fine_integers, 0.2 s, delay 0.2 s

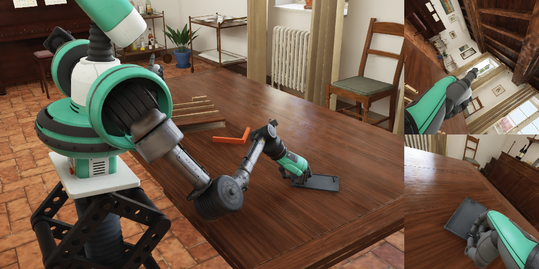R 580 -200 9, 16 18 -97, 68 -73 -2, 2, tips 18 34 106, 18 60 108, 6 44 74, -10 40 66, -22 39 60. L 462 470 280, 95 -17 25, -15 -98 -10, 0, tips 69 -94 79, 21 -34 76, 5 -28 65, -11 -27 61, -27 -31 67. Base. Camera -230 -1033 706, 44 79 -41, 86 -50 -4
58033,-19978,936,-28027,-10984,-3369,245,1758,3433,10638,1845,5990,10816,617,4365,7398,-975,4011,6608,-2159,3902,5984,46185,47041,27989,18734,-2680,24309,0,6885,-9389,7873,2109,-3420,7598,524,-2830,6470,-1064,-2677,6079,-2661,-3083,6680,0,0,0

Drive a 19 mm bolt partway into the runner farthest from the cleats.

58019,-19996,946,-28025,-10983,-3374,253,1762,3466,10624,1787,5987,10808,611,4370,7446,-977,4013,6651,-2095,3903,5967,46165,46848,27927,18795,-2694,24265,0,6444,-9537,8049,2122,-3445,7036,512,-3092,5940,-1099,-2813,5685,-2724,-3260,6371,3,-12,0
